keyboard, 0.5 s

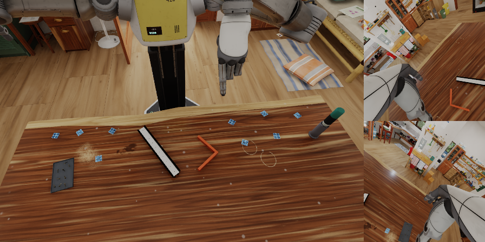R -468 283 419, 0 100 0, 11 0 -99, 104, tips 9 -10 133, 25 112 135, 7 113 135, -11 113 131. L 107 364 407, 7 99 16, 9 -16 98, 73, tips 9 10 133, 16 -112 134, 7 -47 81, -10 -43 72. Base. Camera 869, -2 83 56, 100 2 0

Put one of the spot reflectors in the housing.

L> d126 f100 s19 i10 e22
